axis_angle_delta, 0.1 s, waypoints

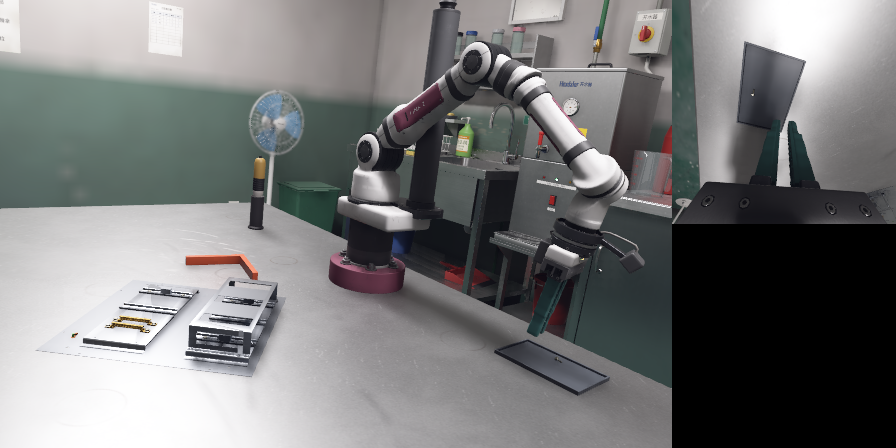R -3 432 72, 5 -17 -98, 97 23 1, 10. Camera 711 862 376, -57 -79 -22, -82 56 10

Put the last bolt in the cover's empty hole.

position: -4.3 0.7 -1.4; rotation: 0.01 0.15 -0.99 7.6
